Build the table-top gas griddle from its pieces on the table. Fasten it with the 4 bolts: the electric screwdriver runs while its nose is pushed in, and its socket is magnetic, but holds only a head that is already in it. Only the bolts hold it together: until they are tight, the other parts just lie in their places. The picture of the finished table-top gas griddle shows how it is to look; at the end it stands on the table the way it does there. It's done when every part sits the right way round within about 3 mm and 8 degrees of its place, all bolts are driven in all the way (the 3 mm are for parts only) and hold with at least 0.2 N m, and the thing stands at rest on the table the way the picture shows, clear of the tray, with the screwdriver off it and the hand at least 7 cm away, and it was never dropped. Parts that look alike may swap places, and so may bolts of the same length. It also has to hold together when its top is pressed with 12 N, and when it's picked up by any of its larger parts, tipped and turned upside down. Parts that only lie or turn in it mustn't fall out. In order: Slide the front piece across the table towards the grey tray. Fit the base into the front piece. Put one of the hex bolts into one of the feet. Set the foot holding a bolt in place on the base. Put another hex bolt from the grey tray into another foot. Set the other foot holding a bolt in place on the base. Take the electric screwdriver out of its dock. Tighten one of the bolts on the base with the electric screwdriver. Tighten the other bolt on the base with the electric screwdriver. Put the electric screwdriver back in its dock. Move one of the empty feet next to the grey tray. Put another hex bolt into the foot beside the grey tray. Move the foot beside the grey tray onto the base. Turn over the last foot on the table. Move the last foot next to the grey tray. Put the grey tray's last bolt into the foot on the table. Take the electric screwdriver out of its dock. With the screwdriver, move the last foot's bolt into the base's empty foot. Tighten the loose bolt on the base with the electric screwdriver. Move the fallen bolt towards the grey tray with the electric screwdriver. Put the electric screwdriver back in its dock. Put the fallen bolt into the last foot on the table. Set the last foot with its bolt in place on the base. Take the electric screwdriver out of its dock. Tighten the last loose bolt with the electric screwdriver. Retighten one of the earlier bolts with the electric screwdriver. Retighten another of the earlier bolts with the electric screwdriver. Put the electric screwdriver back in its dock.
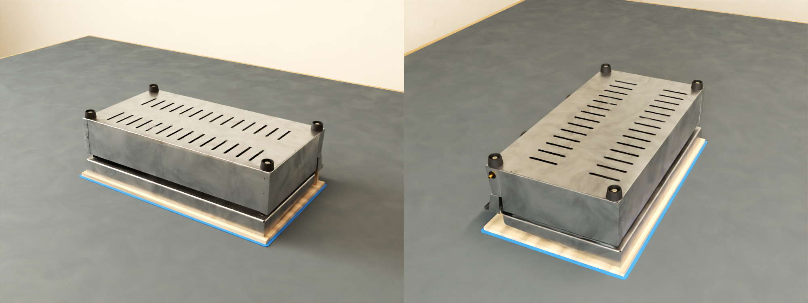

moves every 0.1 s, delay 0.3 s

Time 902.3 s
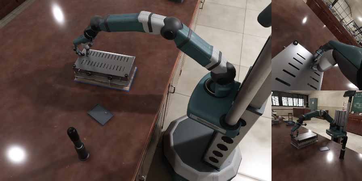C551 R426707488500600500404500529030t515524625i521569625m504569625e539645458

hold
hold
hold
hold
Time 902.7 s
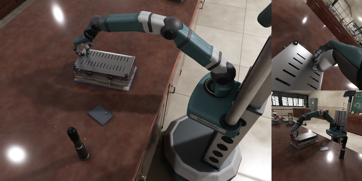C551 R426707488500600500404500529030t515524625i521569625m504569625e539645458

hold
hold
hold
hold
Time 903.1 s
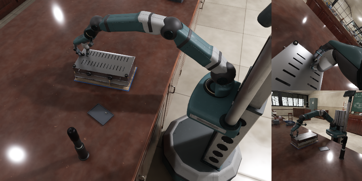C551 R426707488500600500404500529030t515524625i521569625m504569625e539645458

hold
hold
hold
hold
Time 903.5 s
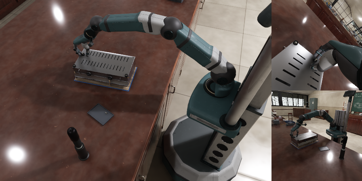C551 R426707488500600500404500529030t515524625i521569625m504569625e539645458

hold
hold
hold
hold
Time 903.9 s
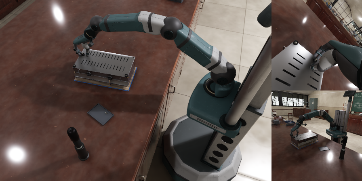C551 R426707488500600500404500529030t515524625i521569625m504569625e539645458

hold
hold
hold
hold
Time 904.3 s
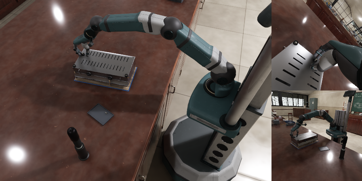C551 R426707488500600500404500529030t515524625i521569625m504569625e539645458

hold
hold
hold
hold
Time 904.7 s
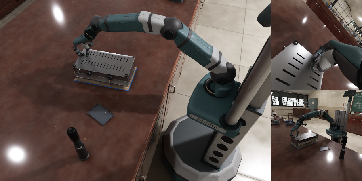C551 R426707488500600500404500529030t515524625i521569625m504569625e539645458

hold
hold
hold
hold
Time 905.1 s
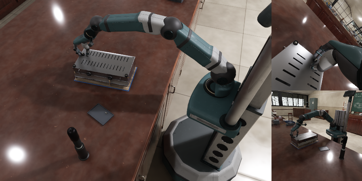C551 R426707488500600500404500529030t515524625i521569625m504569625e539645458

hold
hold
hold
hold
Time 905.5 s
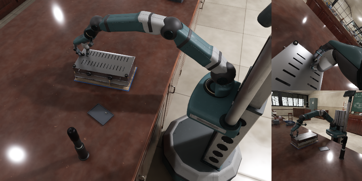C551 R426707488500600500404500529030t515524625i521569625m504569625e539645458

hold
hold
hold
hold
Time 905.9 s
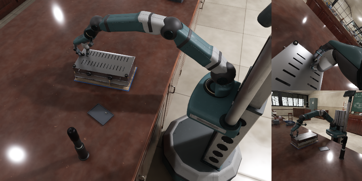C551 R426707488500600500404500529030t515524625i521569625m504569625e539645458

hold
hold
hold
hold
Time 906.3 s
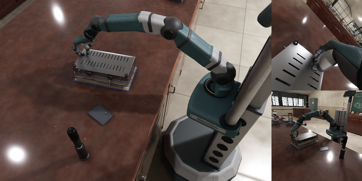C551 R426707488500600500404500529030t515524625i521569625m504569625e539645458

hold
R500500501
hold
hold
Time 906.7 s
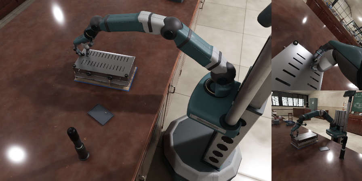C551 R426707488500600500404500529030t515524625i521569625m504569625e539645458

R500500500
hold
hold
hold
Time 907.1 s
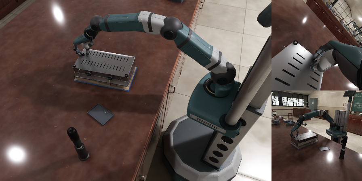C551 R426707488500600500404500529030t515524625i521569625m504569625e539645458

Rt500507500i500495500m500495500
hold
Rt500507500i500495500m500495500
Rt500506500i500495500m500495500
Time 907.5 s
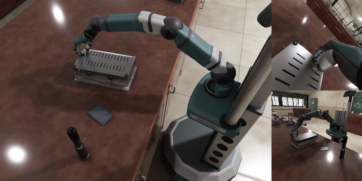C551 R426707488500600500404500529028t515525625i521568625m504568626e539645458

Rt500506500i500495500m500495500
Rt500506500i500494500m500494500
Rt500506500i500494500m500494500
Rt500506500i500494500m500494500
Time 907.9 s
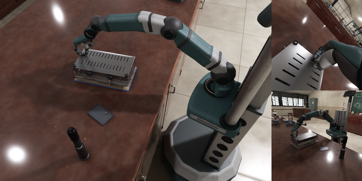C551 R426707488500600500404500529013t515533625i521561626m504561626e539645458

Rt500507499i500493499m500494499
Rt500505499i499497499m500498499
Rt500506499i499497499m500497499
Rt500504499
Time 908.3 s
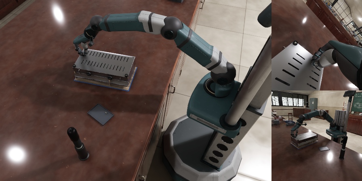C551 R426706488500600500404500529003t515538625i522555626m504556626e539644458

hold
hold
hold
hold
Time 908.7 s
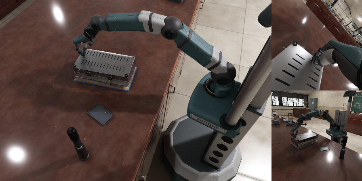C551 R426706488500600500404499529000t515543624i521554625m504554626e539644458

hold
Rm500499499
hold
hold
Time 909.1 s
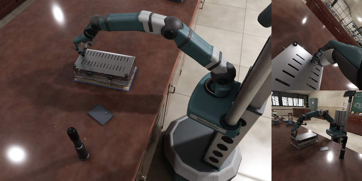C551 R426706488499600500404499529000t514543624i521554626m504554626e539644458

hold
hold
hold
hold
